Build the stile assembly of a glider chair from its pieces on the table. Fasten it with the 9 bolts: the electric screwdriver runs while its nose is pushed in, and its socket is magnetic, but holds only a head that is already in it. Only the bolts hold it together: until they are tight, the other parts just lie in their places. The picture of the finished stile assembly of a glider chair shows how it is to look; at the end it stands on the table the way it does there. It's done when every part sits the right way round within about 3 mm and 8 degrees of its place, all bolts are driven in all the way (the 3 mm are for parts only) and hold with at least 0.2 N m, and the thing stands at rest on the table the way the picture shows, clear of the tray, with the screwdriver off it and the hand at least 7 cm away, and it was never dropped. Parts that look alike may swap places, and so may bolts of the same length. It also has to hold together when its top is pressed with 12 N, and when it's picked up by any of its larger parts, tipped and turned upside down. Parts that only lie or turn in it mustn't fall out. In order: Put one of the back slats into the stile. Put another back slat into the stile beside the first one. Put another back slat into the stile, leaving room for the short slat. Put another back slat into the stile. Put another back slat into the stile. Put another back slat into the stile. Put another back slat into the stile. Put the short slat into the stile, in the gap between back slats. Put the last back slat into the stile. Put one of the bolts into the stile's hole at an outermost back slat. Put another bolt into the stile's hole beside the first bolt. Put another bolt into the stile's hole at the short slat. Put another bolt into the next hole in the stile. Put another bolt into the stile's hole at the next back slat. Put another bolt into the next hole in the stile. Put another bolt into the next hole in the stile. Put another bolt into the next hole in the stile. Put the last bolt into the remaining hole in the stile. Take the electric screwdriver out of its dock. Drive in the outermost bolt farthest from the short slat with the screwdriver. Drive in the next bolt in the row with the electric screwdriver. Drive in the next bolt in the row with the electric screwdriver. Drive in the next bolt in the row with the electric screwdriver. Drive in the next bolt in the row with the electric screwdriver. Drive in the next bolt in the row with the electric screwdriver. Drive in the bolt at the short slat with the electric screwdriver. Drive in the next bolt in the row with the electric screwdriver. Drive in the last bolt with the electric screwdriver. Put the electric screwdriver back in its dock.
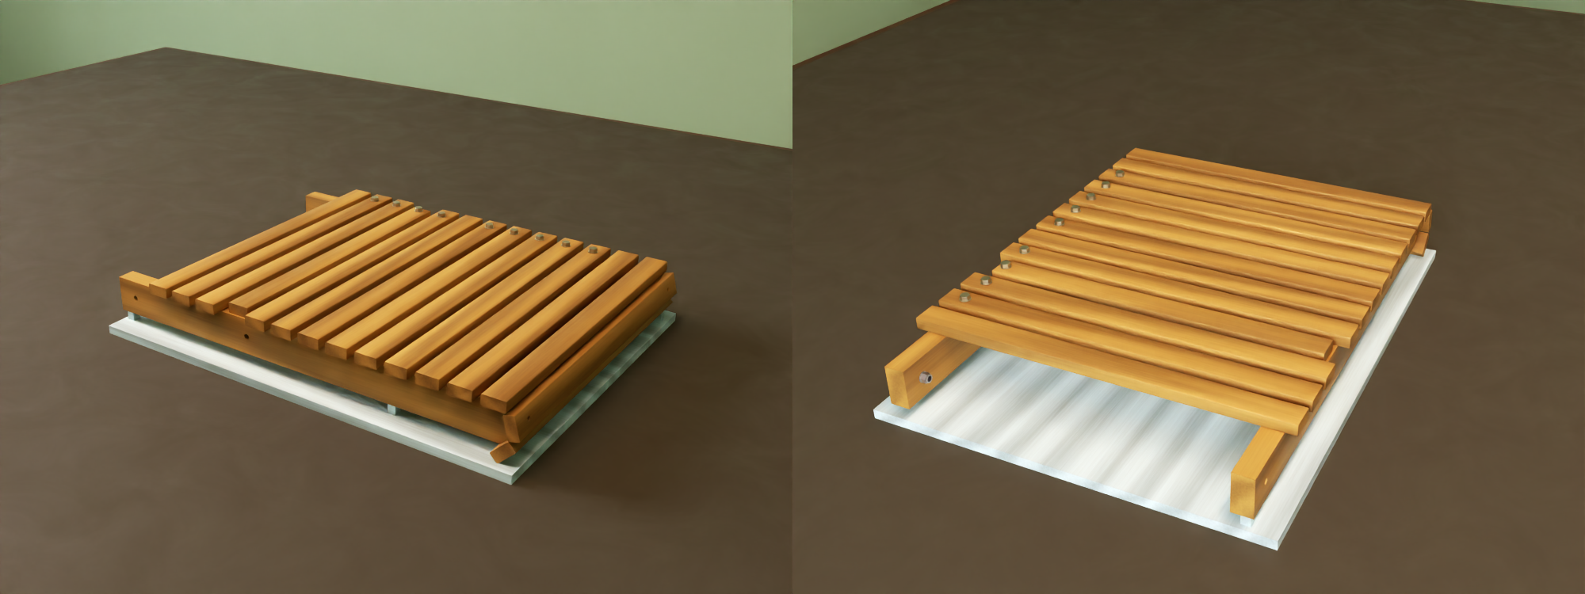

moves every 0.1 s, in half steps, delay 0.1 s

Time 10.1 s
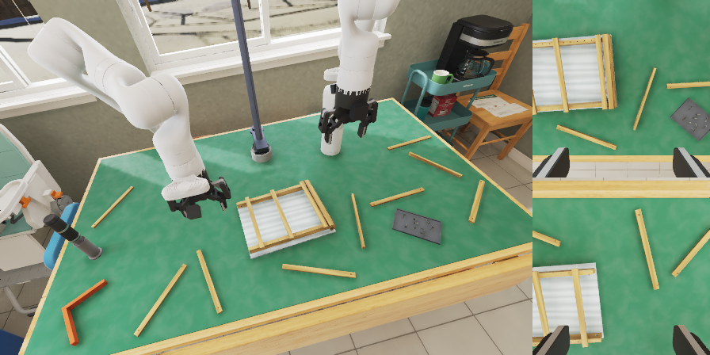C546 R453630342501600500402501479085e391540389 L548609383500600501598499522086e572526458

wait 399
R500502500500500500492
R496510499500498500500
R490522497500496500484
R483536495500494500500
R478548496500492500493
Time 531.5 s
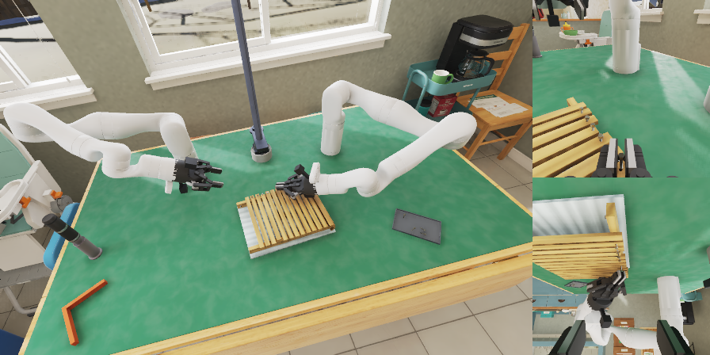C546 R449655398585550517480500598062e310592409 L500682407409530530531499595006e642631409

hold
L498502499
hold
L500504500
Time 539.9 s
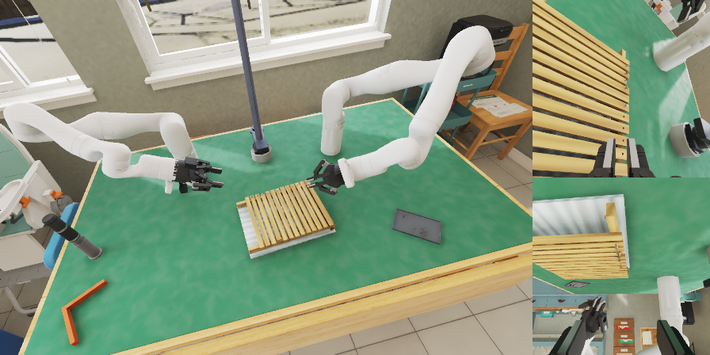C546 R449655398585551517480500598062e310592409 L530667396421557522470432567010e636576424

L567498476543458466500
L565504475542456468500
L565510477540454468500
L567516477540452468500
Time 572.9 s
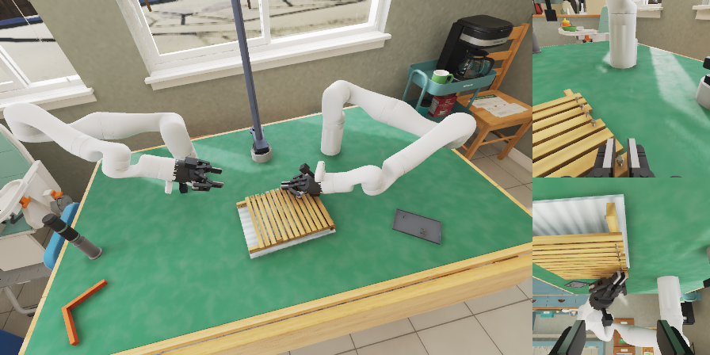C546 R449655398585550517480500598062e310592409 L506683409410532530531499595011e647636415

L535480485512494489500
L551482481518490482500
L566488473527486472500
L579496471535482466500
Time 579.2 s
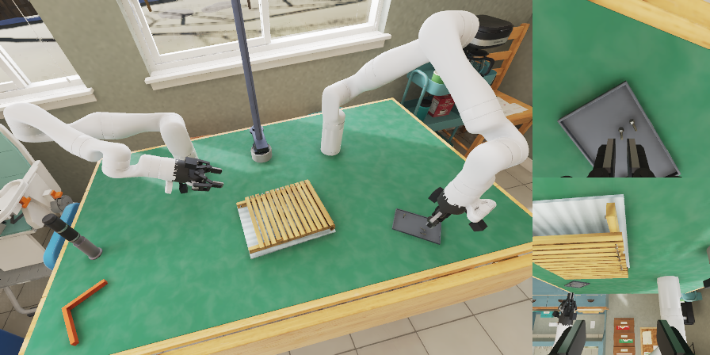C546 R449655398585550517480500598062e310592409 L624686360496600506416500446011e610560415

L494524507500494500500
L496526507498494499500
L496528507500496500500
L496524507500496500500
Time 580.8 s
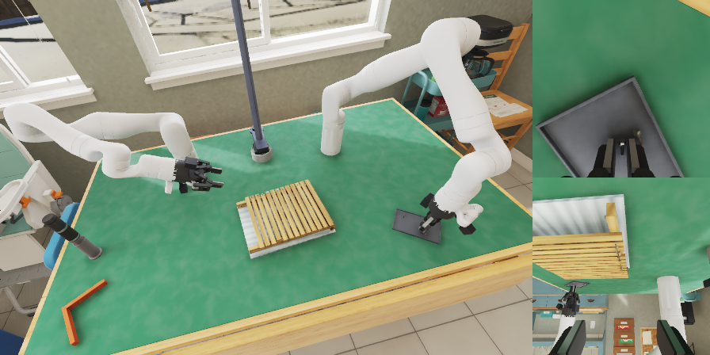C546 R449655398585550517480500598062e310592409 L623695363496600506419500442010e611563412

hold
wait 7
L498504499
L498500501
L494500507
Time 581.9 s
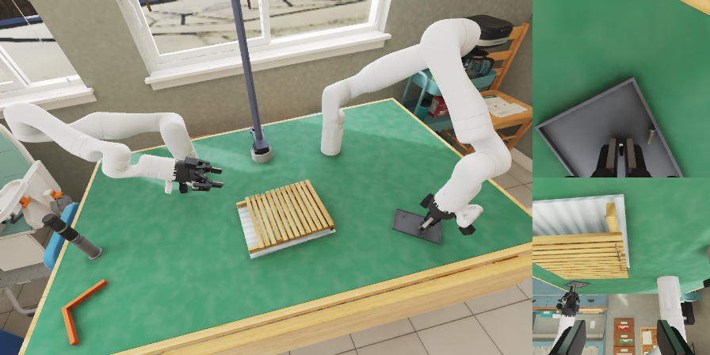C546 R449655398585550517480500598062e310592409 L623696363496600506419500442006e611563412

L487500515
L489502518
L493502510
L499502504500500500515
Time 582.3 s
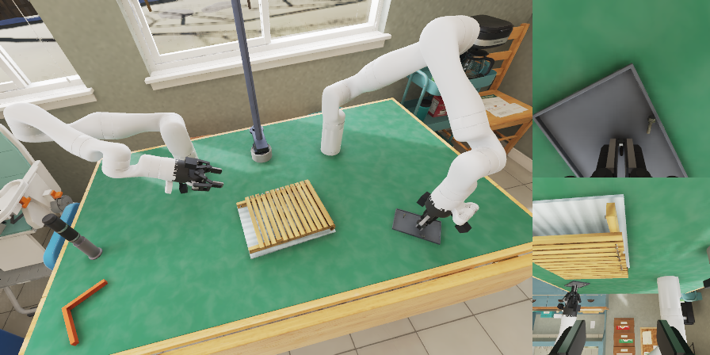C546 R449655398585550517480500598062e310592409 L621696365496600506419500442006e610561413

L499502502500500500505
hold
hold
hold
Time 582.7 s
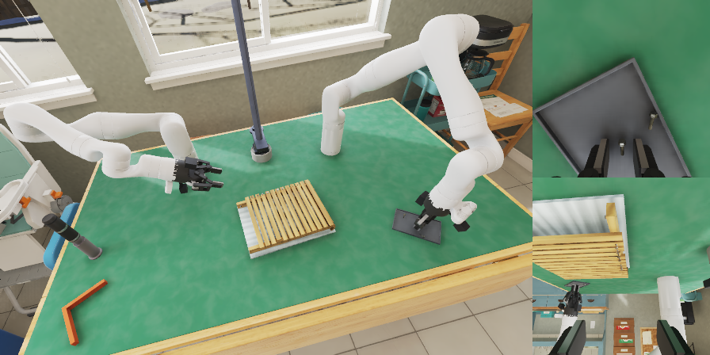C546 R449655398585550517480500598062e310592409 L620696366496600506419500442017e610561413

hold
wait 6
L501500498
L503498497
L504498493
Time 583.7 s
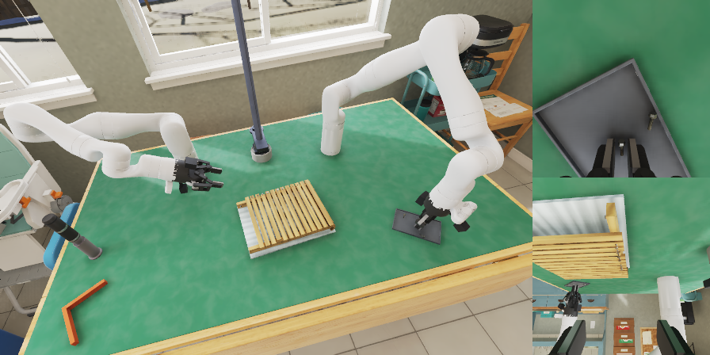C546 R449655398585550517480500598062e310592409 L621696365496600506419500442011e610561413

L507498490
L507500490
L509500492
L505502495
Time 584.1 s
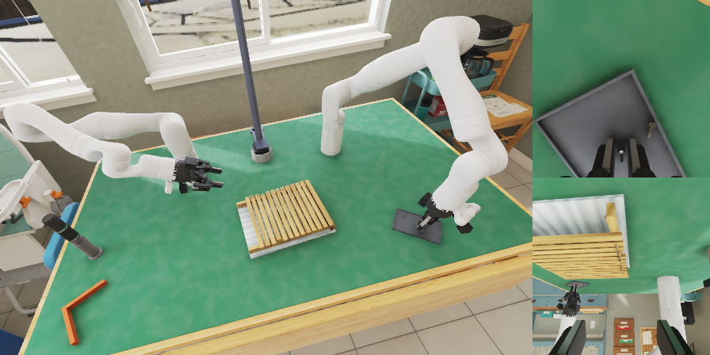C546 R449655398585550517480500598062e310592409 L622696364496600506419500442011e610562413

L505504497
L502506499
hold
hold
L500506500
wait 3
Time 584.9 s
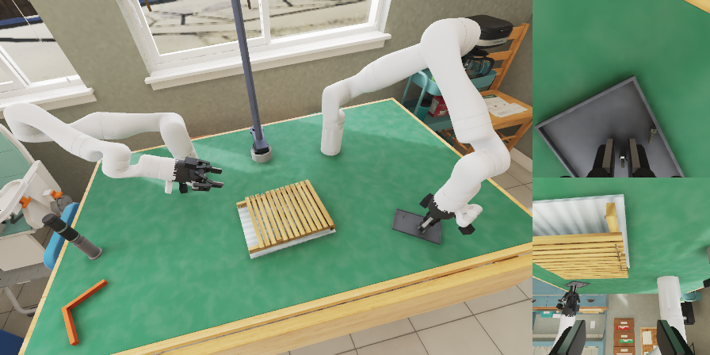C546 R449655398585550517480500598062e310592409 L623696363496600506419500442011e611563412

hold
hold
hold
hold
L500506500500500500489
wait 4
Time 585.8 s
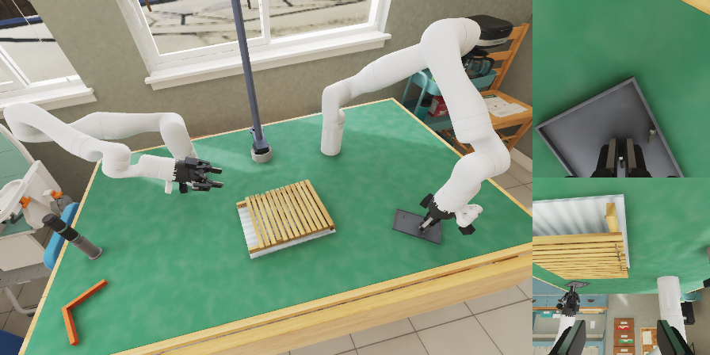C546 R449655398585550517480500598062e310592409 L623696363496600506419500442006e611563412

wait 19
L499504502
L499496502
L498488501
L491476502501504502500
L482468505500510506500
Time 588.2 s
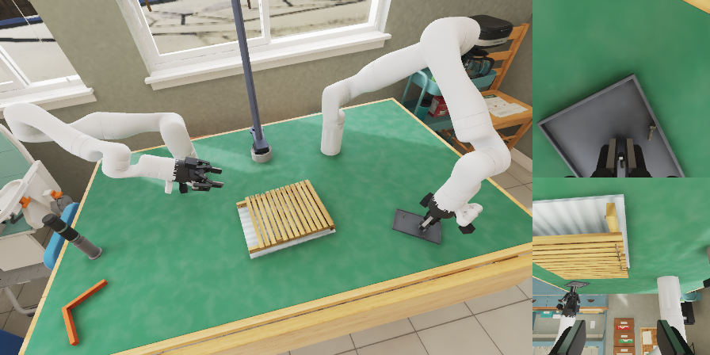C546 R449655398585550517480500598062e310592409 L622694363496600506419500442006e611562413

L468466512501518511500
L453466520499528516500
L434470527500540523500
L422476534498548529500
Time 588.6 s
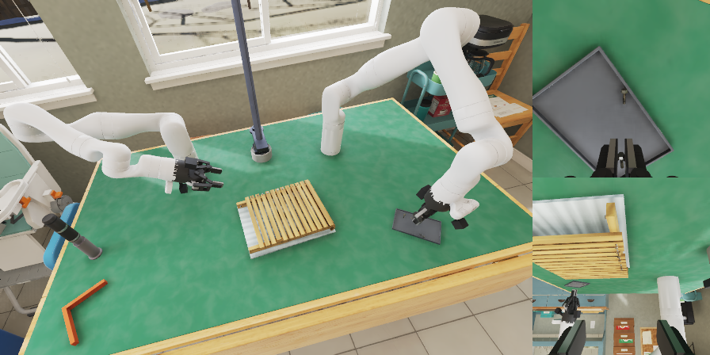C546 R449655398585550517480500598062e310592409 L615687366488599507410492456006e611559417

L412484539497554532500
L411486543494556536500
L407490542491556539500
L405492542488556540500
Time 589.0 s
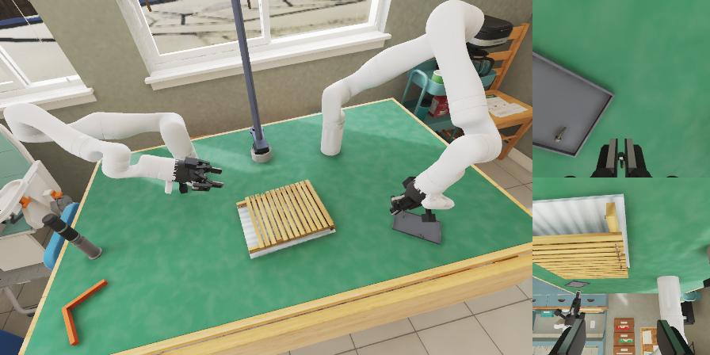C546 R449655398585550517480500598062e310592409 L596684374470594513405470494006e617558423

L406488540484556541500
L406486540480554540500e557536520
L406486540478552541500
L404484539475550543500
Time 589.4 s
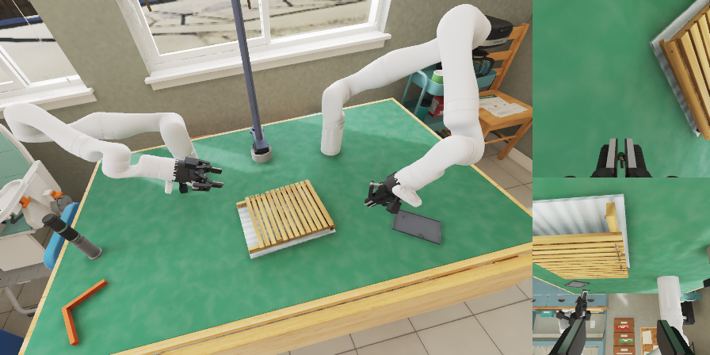C546 R449655398585550517480500598062e310592409 L577681383450585518423447535006e627563427

L404486539473548544500
L405490542471546544500
L405490542469544543500
L406488540465542544500
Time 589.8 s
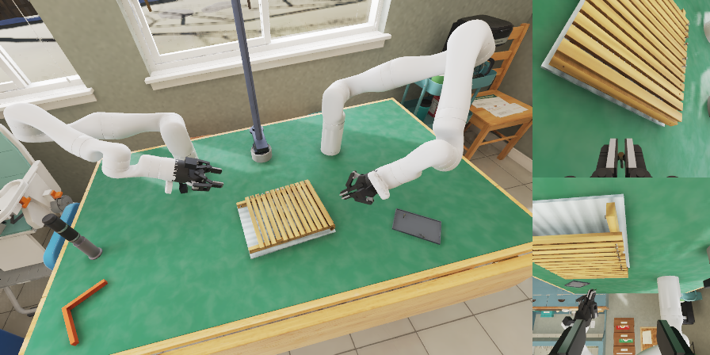C546 R449655398585550517480500598062e310592409 L557679391433571523459440569006e638574428

L405486542462540545500
L403486541462536545500
L401486540460532547500
L402488539458530546500
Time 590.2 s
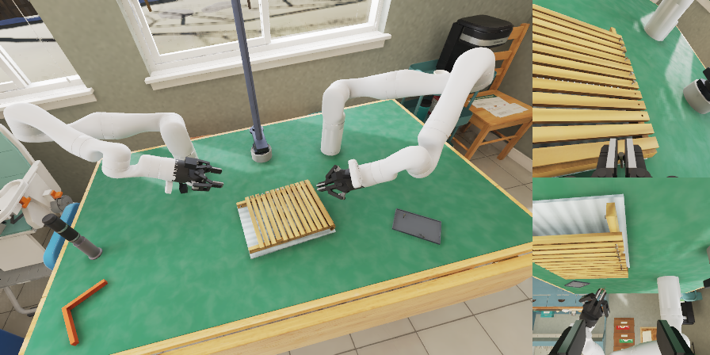C546 R449655398585550517480500598062e310592409 L536676400420554527500456590006e647592427

L408492538459526542500
L417494535462522539500
L434500529470516533500
L448508523476510524500
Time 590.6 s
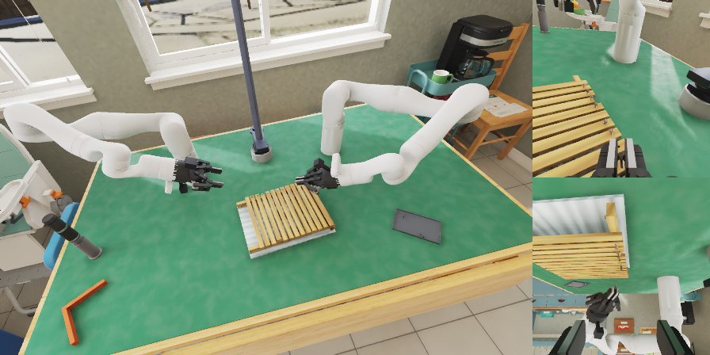C546 R449655398585550517480500598062e310592409 L518674407412537529526487596006e652616423

L463516514485506516500
L476520510491504510500
L488522505
L495520503
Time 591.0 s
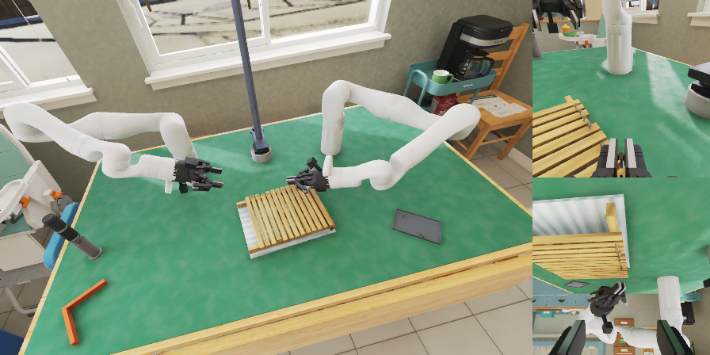C546 R449655398585550517480500598062e310592409 L511678410409530530532500595006e651631420

L498514501
L498510499
hold
L500502500
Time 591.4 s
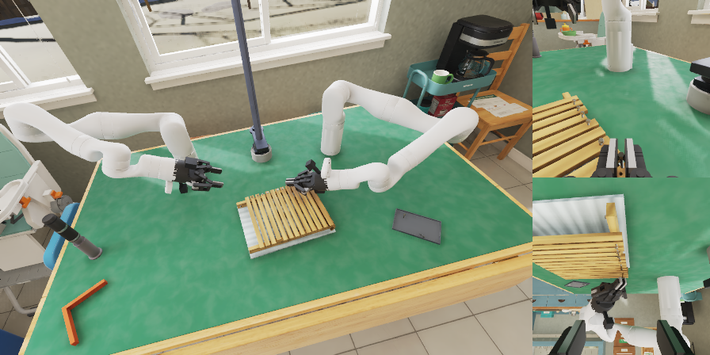C546 R449655398585550517480500598062e310592409 L510680410409530530531500595006e651634420

hold
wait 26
L500502500
L500504500
L500506500
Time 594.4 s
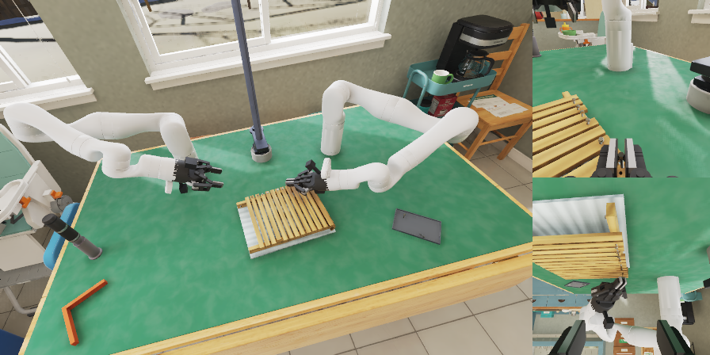C546 R449655398585550517480500598062e310592409 L510681410409530530531500595006e650634420

L501508498
L501508498
L498506499
L498504499
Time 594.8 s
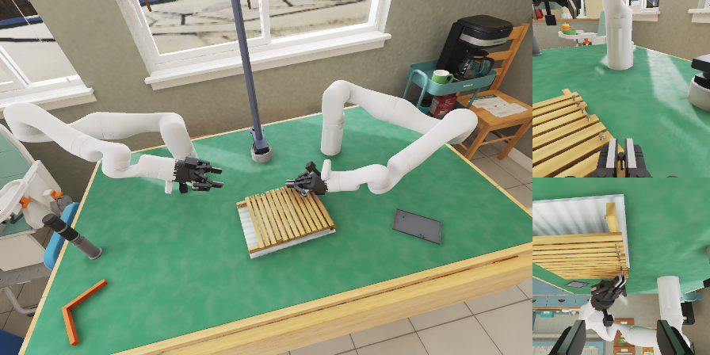C546 R449655398585550517480500598062e310592409 L511682410409530530531500595006e650635419

L498504499
hold
L500502500
L500502500
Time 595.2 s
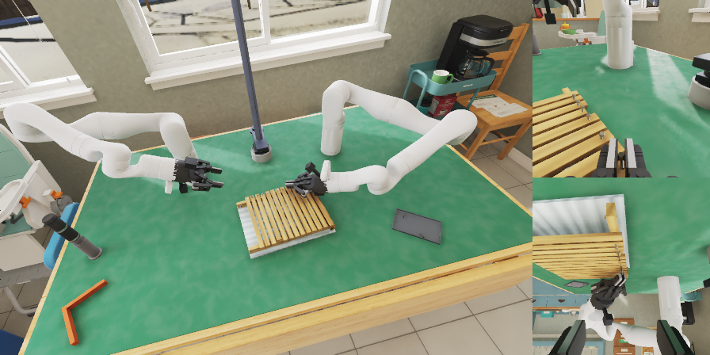C546 R449655398585550517480500598062e310592409 L510683410409530530531500595006e650636419

hold
L500504500
L500504500
L500506500
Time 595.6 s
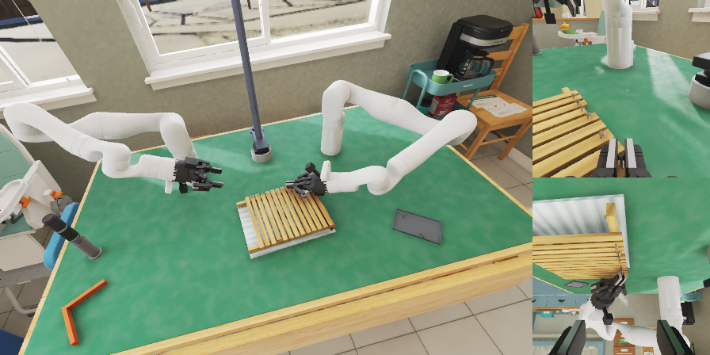C546 R449655398585550517480500598062e310592409 L510683410409530530531500595006e650636419

hold
hold
hold
hold
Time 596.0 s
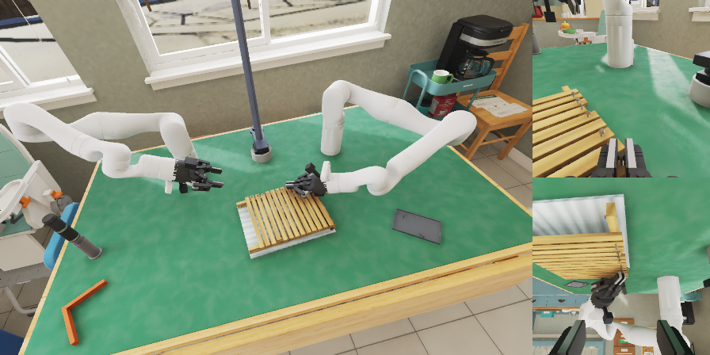C546 R449655398585550517480500598062e310592409 L510684410409530530531500595006e650637419

hold
hold
hold
hold
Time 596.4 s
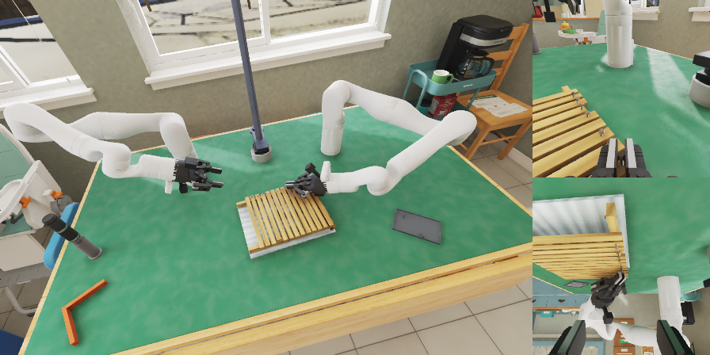C546 R449655398585550517480500598062e310592409 L510684410409530530531500595006e650637419

hold
hold
hold
hold
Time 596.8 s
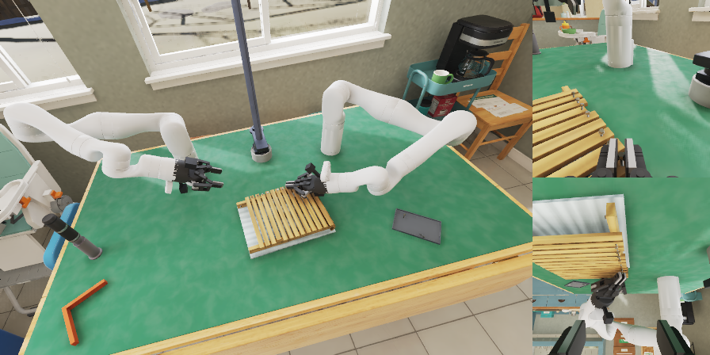C546 R449655398585550517480500598062e310592409 L510684410409530530531500595006e650637419

hold
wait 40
L498500499500500500514
L500500500500500500504
hold
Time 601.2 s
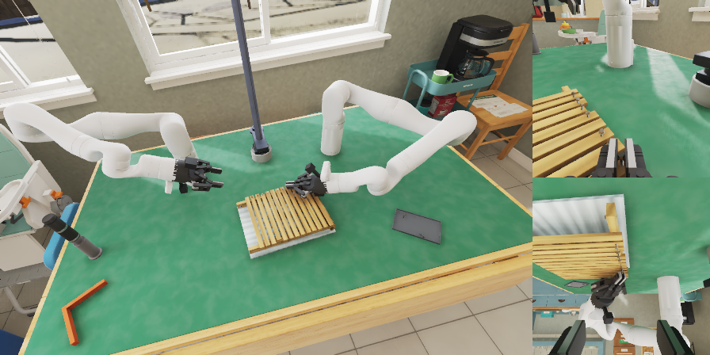C546 R449655398585550517480500598062e310592409 L510684410409530530531500595006e650637419

L500500500
hold
L500496500
L502492499
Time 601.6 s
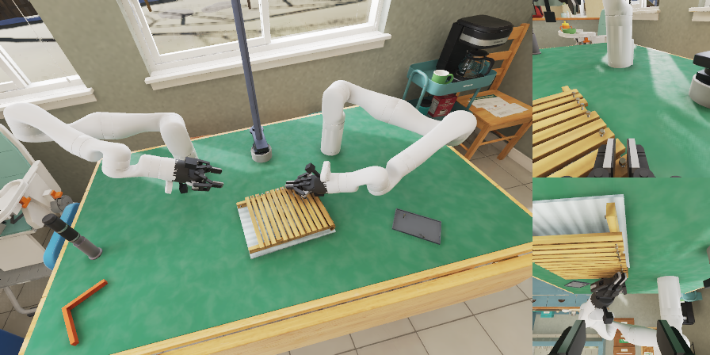C546 R449655398585550517480500598062e310592409 L510684410409530530531500595010e650637419

L507484498501500498500
L509478496503498497500
L516474494510496493500
L523472492518492488500
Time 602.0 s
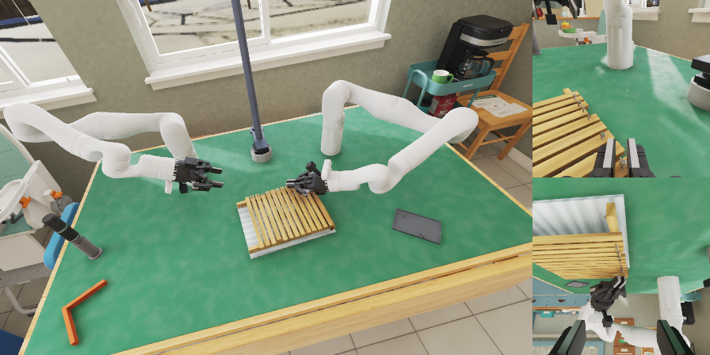C546 R449655398585550517480500598062e310592409 L511681410410531530531499595010e651633420

L532472488526486482500
L540472491536482477500
L545476488544478471500
L548478485549474468500
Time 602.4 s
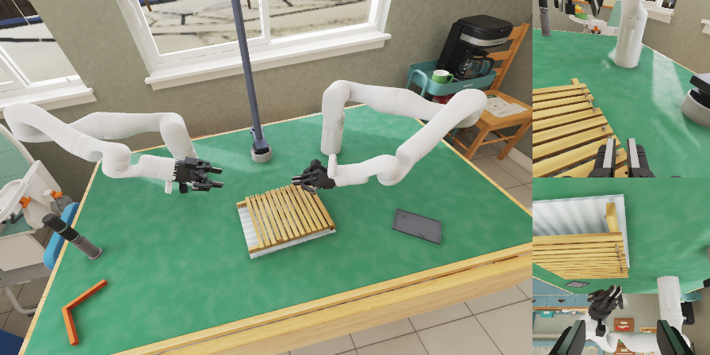C546 R449655398585550517480500598062e310592409 L518675408411537528521478595010e652617423

L552480484549470466500
L554480486549468466500
L552480486549466466500
L550482485549464468500
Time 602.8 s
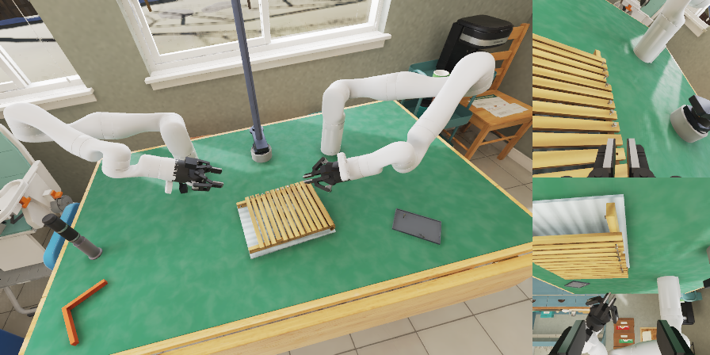C546 R449655398585551517480500598062e310592409 L529670405416549524491444582010e648592428

L550484485546462469500
L550486485544460469500
L550492485544460469500
L551500483544458469500
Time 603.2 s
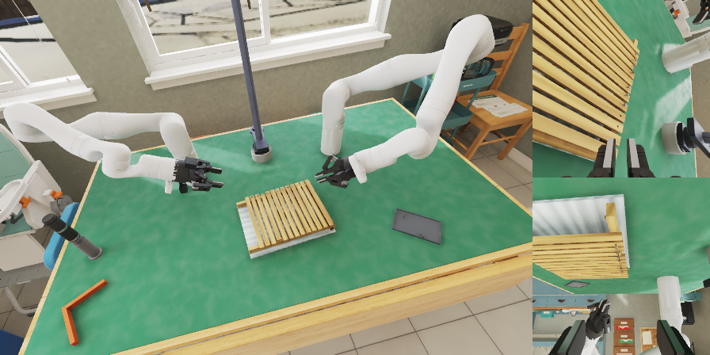C546 R449655398585551517480500598062e310592409 L539666401422560520456426552010e638570434

L553506482542456470500
L554510484540454470500
L552516484539452472500e453458503
L551518483537450471500
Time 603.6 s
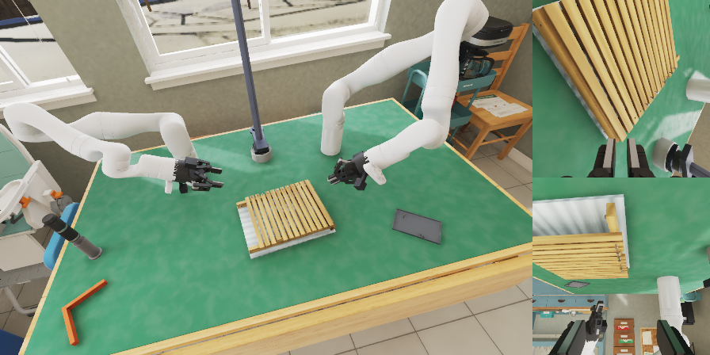C546 R449655398585551517480500598062e310592409 L550667398431570516430429510010e627556436

L552518484535450471500
L552514484533448472500
L554514484532448474500
L552514484530448475500
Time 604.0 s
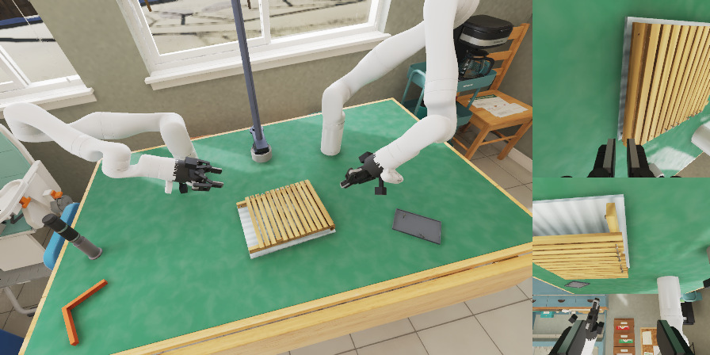C546 R449655398585551517480500598062e310592409 L561671395441580512423448464010e617549436

L552514484528446475500
L552514484526446476500
L550516485526444476500
L552518486523444477500
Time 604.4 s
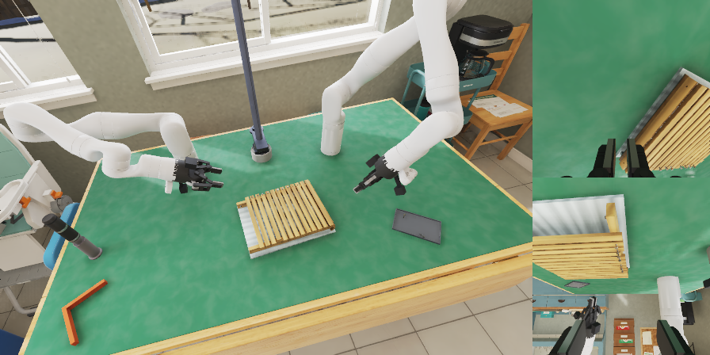C546 R449655398585551517480500598062e310592409 L572674391451587508437471427010e608545435

L552516486521442479500
L554514486519442478500
L551514488519442478500e457490484
L551516488516440480500e452492478
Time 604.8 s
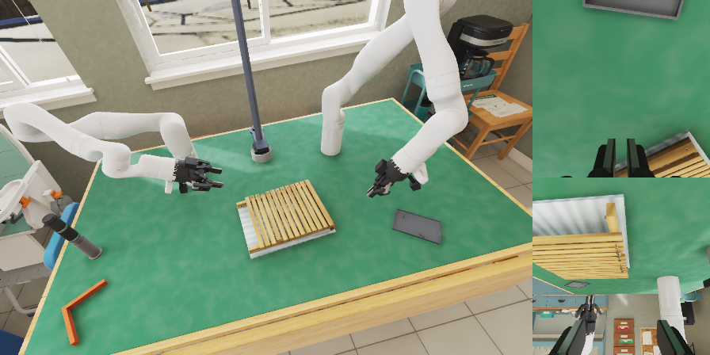C546 R449655398585551517480500598062e310592409 L583677388462592504471492405010e602543433

L550516485514438481500e449494475
L549516487513438483500
L551514488511440482500e457500475
L554516486509438482500
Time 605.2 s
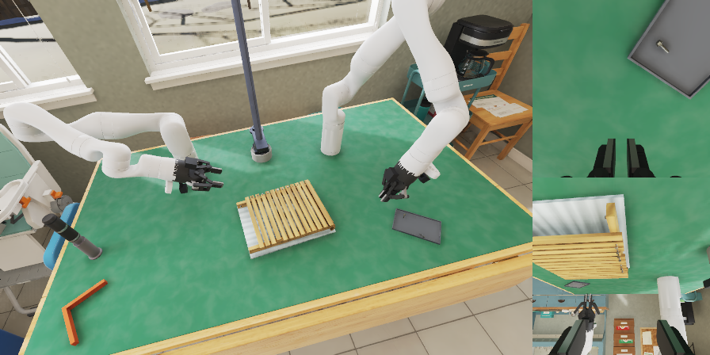C546 R449655398585551517480500598062e310592409 L594680385474596500516504401010e593542428

L551514483507438483500
L551514483504438485500
L548512485504440487500
L543512487501446488500
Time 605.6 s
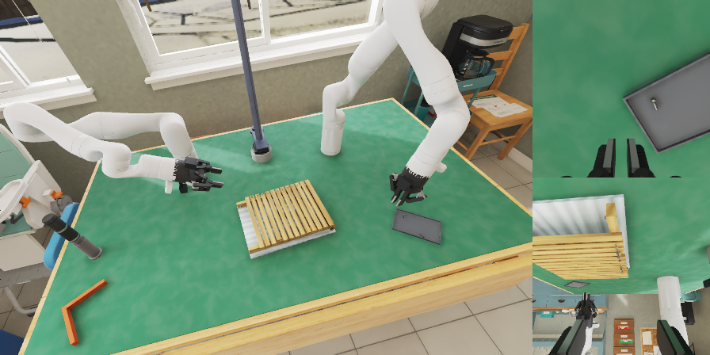C546 R449655398585551517480500598062e310592409 L605683382486599496558505419010e586543423

L536510490501456490500
L526506495500470492500
L518504497500480494500
L509502498
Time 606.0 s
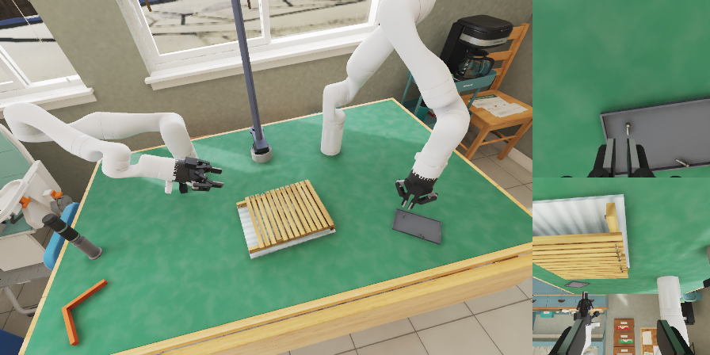C546 R449655398585551517480500598062e310592409 L613685380495600494582501442010e583544419

L502502499500496500500
hold
hold
hold
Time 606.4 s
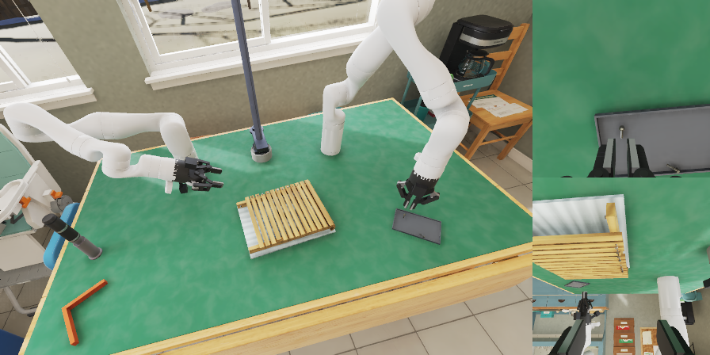C546 R449655398585550517480500598062e310592409 L614685380496600493584500446010e582545419

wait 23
L500502500
L500506500
L500512500
L500518500
L500524500
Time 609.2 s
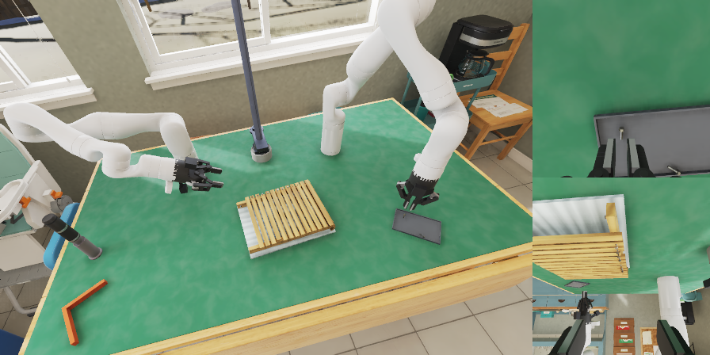C546 R449655398585550517480500598062e310592409 L614687379496600493584500446010e583545418

L499528502
L500526500
L498524499
L501520498
